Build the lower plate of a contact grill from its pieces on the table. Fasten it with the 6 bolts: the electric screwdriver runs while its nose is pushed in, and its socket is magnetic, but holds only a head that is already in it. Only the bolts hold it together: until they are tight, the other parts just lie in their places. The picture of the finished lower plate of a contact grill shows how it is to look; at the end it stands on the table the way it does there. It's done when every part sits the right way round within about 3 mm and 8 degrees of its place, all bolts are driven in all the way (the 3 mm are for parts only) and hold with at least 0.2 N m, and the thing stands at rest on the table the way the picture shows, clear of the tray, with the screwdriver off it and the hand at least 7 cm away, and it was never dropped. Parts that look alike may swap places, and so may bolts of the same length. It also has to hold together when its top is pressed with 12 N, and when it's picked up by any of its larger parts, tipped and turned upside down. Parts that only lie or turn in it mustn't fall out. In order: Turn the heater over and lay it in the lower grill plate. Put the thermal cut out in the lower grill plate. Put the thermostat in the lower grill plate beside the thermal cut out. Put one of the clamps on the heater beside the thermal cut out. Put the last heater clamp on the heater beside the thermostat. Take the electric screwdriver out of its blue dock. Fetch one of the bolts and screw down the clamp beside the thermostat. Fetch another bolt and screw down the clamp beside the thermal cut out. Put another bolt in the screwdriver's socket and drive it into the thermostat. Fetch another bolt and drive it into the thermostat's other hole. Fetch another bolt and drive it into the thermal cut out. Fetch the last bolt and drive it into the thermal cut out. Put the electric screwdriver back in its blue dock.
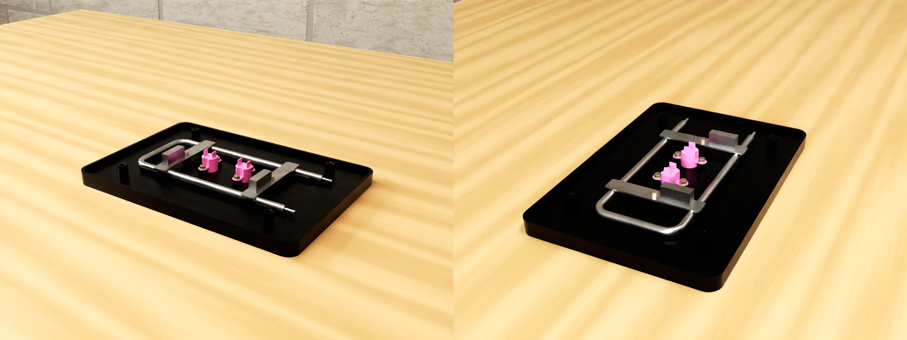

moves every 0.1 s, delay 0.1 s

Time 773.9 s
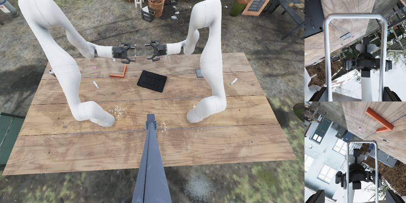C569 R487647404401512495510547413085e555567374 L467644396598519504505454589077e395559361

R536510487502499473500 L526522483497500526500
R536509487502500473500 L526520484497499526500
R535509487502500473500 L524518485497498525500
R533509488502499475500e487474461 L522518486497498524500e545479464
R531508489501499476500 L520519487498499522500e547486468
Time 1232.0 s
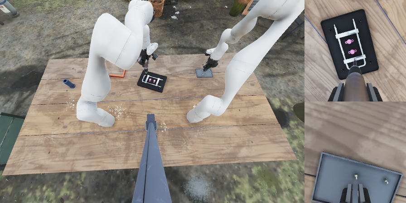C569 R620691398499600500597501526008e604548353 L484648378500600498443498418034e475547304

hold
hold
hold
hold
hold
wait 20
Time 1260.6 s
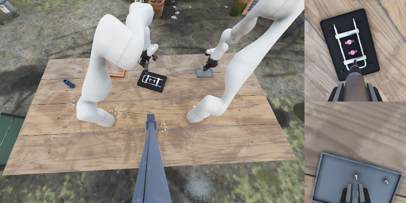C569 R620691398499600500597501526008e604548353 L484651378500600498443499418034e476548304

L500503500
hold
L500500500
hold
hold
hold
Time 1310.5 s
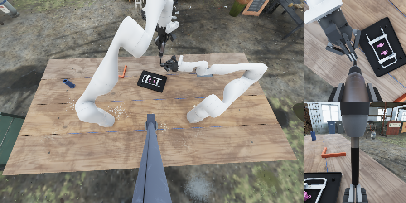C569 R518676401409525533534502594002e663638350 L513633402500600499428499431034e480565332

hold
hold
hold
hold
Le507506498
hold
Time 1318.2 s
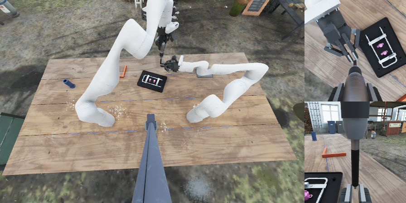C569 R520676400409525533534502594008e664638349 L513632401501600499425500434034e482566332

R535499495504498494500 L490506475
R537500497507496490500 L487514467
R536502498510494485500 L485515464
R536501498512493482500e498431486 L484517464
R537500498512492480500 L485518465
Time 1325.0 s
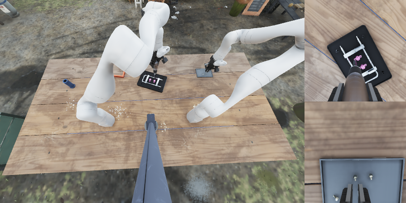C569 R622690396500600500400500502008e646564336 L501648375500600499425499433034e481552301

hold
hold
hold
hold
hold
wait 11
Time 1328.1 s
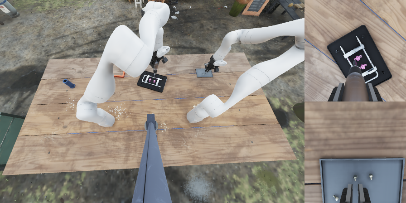C569 R622690396500600500400500502008e646564336 L501648375500600499425499433034e481552301

hold
hold
hold
hold
hold
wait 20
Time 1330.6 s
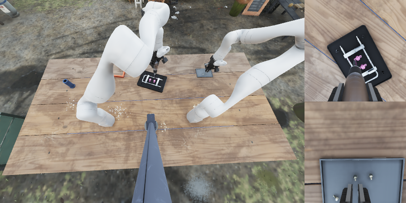C569 R622690396500600500400500502008e646564336 L501648375500600499425499433034e481552301

hold
hold
hold
hold
hold
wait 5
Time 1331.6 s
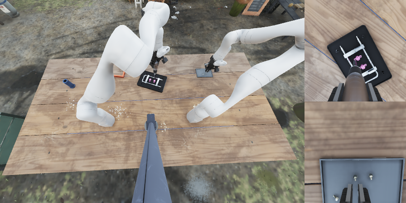C569 R622690396500600500400500502008e646564336 L501648375500600499425499433034e481552301

hold
hold
hold
hold
hold
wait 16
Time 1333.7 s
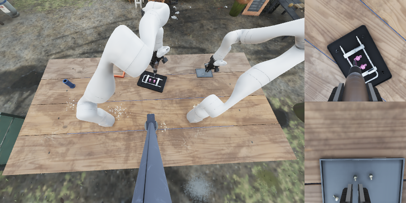C569 R622690396500600500400500502008e646564336 L501648375500600499425499433034e481552301

hold
hold
hold
hold
hold
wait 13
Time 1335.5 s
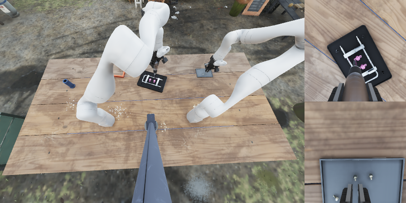C569 R622690396500600500400500502008e646564336 L501648375500600499425499433034e481552301

hold
hold
hold
hold
hold
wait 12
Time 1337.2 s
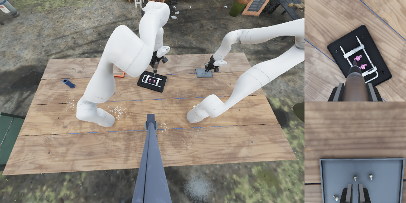C569 R622690396500600500400500502008e646564336 L501648375500600499425499433034e481552301

hold
hold
hold
hold
hold
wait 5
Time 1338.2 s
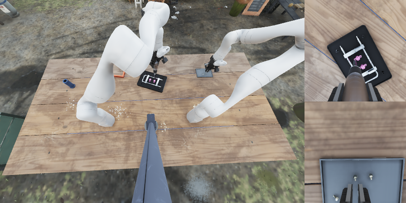C569 R622690396500600500400500502008e646564336 L501648375500600499425499433034e481552301

hold
hold
hold
hold
hold
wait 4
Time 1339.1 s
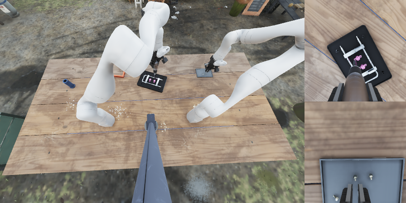C569 R622690396500600500400500502008e646564336 L501648375500600499425499433034e481552301

hold
hold
hold
hold
hold
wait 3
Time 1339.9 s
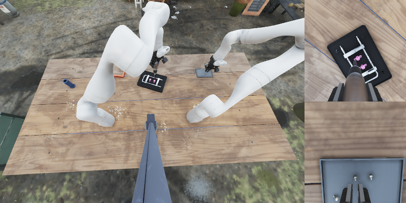C569 R622690396500600500400500502008e646564336 L501648375500600499425499433034e481552301

hold
hold
hold
hold
hold
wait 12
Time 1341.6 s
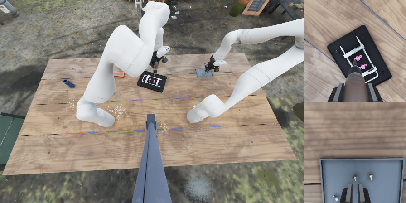C569 R622690396500600500400500502008e646564336 L501648375500600499425499433034e481552301

hold
hold
hold
hold
hold
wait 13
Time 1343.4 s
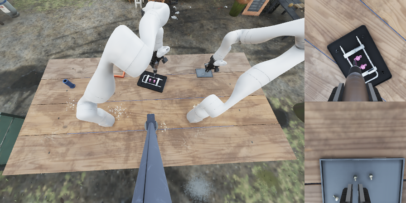C569 R622690396500600500400500502008e646564336 L501648375500600499425499433034e481552301

hold
hold
hold
hold
hold
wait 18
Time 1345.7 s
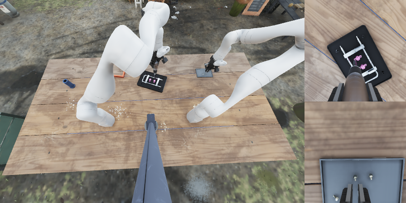C569 R622690396500600500400500502008e646564336 L501648375500600499425499433034e481552301

hold
hold
hold
hold
hold
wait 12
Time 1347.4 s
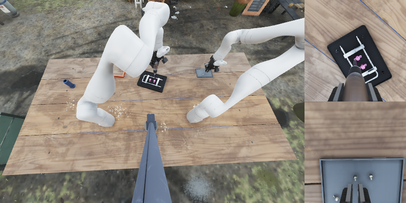C569 R622690396500600500400500502008e646564336 L501648375500600499425499433034e481552301

hold
hold
hold
hold
hold
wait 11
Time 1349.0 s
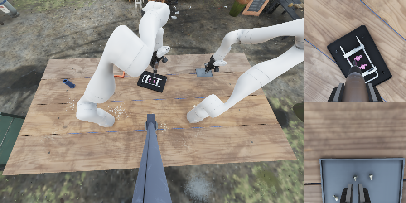C569 R622690396500600500400500502008e646564336 L501648375500600499425499433034e481552301

hold
hold
hold
hold
hold
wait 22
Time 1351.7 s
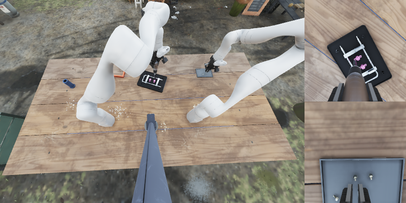C569 R622690396500600500400500502008e646564336 L501648375500600499425499433034e481552301

hold
hold
hold
hold
hold
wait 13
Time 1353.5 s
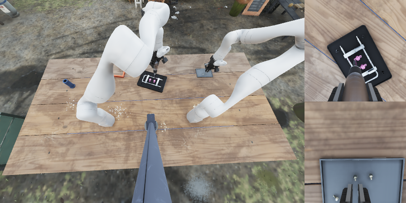C569 R622690396500600500400500502008e646564336 L501648375500600499425499433034e481552301

hold
hold
hold
hold
hold
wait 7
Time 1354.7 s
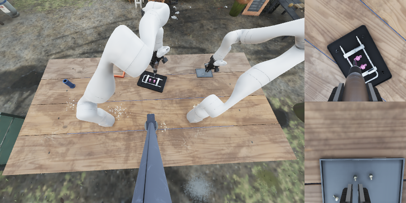C569 R622690396500600500400500502008e646564336 L501648375500600499425499433034e481552301

hold
hold
hold
hold
hold
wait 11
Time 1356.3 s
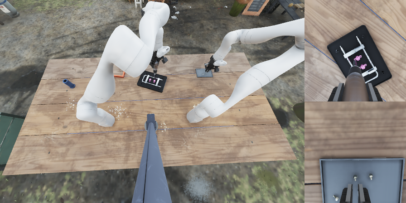C569 R622690396500600500400500502008e646564336 L501648375500600499425499433034e481552301

hold
hold
hold
hold
hold
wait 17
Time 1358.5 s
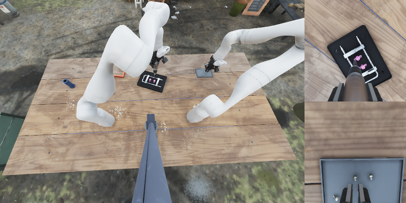C569 R622690396500600500400500502008e646564336 L501648375500600499425499433034e481552301

hold
hold
hold
hold
hold
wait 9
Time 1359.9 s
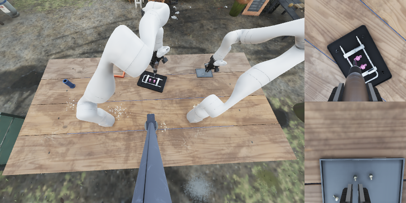C569 R622690396500600500400500502008e646564336 L501648375500600499425499433034e481552301

hold
hold
hold
hold
hold
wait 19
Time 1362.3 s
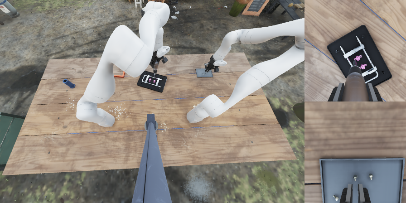C569 R622690396500600500400500502008e646564336 L501648375500600499425499433034e481552301

L500500500
L500501500
L500503500
L499505500
L499506499
L500506499
L501505500
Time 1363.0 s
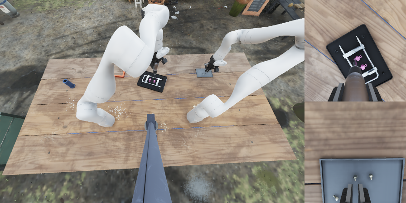C569 R622690396500600500400500502008e646564336 L501651375500600499425499433034e482553302

L500504500
L499502500
L500501500
hold
L500500500
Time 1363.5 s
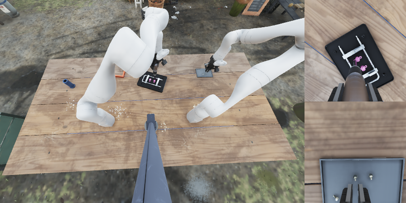C569 R622690396500600500400500502008e646564336 L501653375500600499425499433034e483553302

hold
hold
hold
Le494495503
hold
hold
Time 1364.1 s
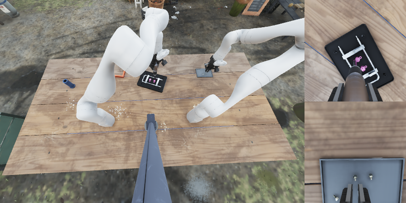C569 R622690396500600500400500502008e646564336 L501653375500600499425499433034e482553302

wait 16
L500499501
hold
hold
hold
hold
hold
hold
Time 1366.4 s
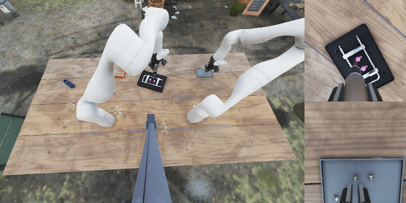C569 R622690396500600500400500502008e646564336 L501653375500600499425499433034e481553303

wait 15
L500500500
L500501500
L500503500
L500504500
L500503500
L500501499
L500501498
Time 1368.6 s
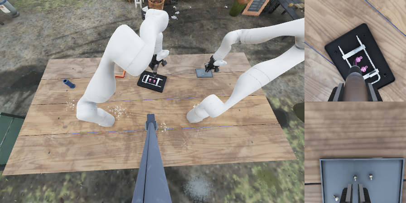C569 R622690396500600500400500502008e646564336 L501655375500600499425499433034e482553303

hold
L501501498
L501500498
hold
hold
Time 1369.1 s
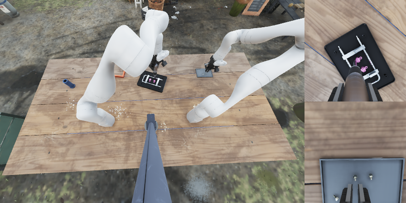C569 R622690396500600500400500502008e646564336 L501655375500600499425500433034e482553302

hold
hold
hold
Le495496505
hold
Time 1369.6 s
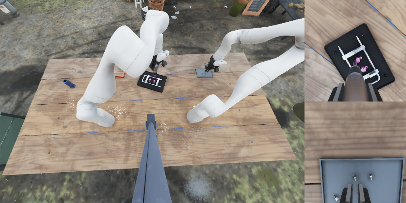C569 R622690396500600500400500502008e646564336 L501655375500600500425500433034e482553302

hold
hold
hold
hold
hold
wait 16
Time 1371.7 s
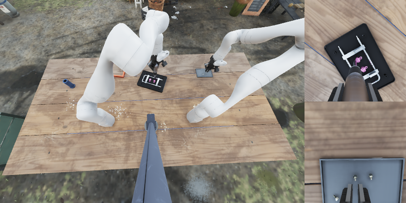C569 R622690396500600500400500502008e646564336 L501655375500600500425500433034e481552302

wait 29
R500501500 L500501500
R500503501 L499502501
R500506501 L499503502
R500507502500499500500 L499505501
R500507501 L499505501
R499507500 L499505500
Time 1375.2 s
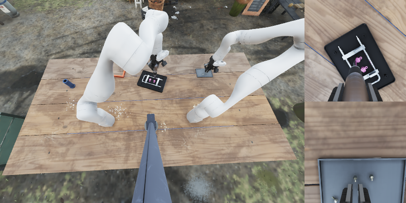C569 R622692396500600500400500501008e646565337 L501655375500600499425499434034e481552303

R499506500 L500505500
R500505500
R500504501
R500503500
hold
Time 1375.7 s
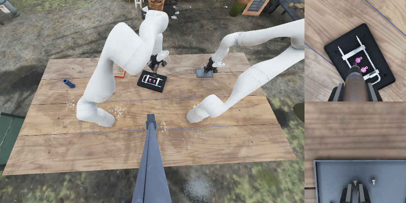C569 R622695396500600500400500501008e647567339 L501656375500600499425499434034e481552303

hold
R500500500500500500492 L500504499
L500505499
hold
hold
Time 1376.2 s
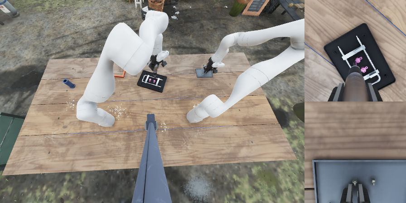C569 R622696396500600500400500501002e647567339 L501656375500600499425500433034e481552303

hold
hold
L500505500
hold
R500500500 L500499500
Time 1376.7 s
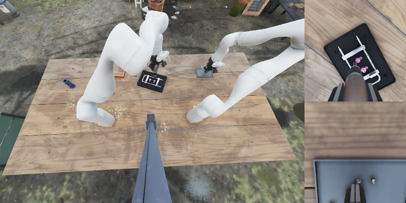C569 R622695397500600500400500501000e647567339 L501656375500600499425499433034e481552303

hold
hold
hold
hold
hold
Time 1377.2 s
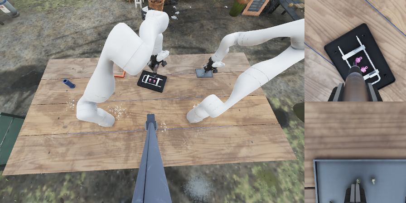C569 R622695396500600500400500501000e647567339 L501655375500600499425499434034e481552303

hold
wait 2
L500502500
L500505500
L500508500
hold
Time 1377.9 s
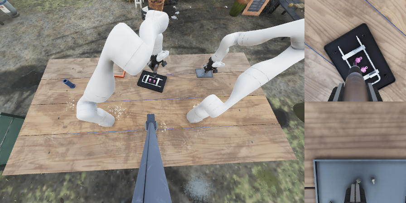C569 R622695397500600500400500501000e647567339 L501656375500600499425499434034e481552303

L500506501
hold
L500505500
hold
hold
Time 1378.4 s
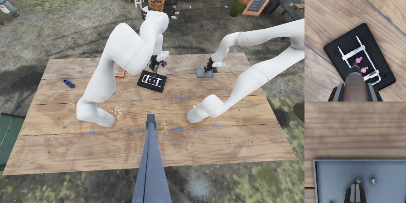C569 R622695397500600500400500501000e647567339 L501656375500600499425499433034e481553304

L500505500
hold
hold
hold
L500505499
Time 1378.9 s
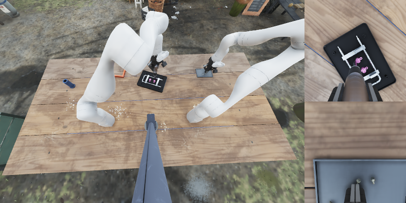C569 R622695397500600500400500501000e647567339 L501657375500600499425499433034e481553304

hold
L500506499
hold
hold
hold
L500506500
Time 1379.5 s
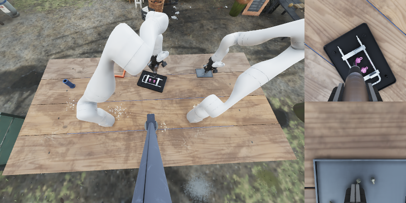C569 R622695397500600500400500501000e647567339 L501657375500600499425499433034e481553304

hold
hold
L499507500
hold
hold
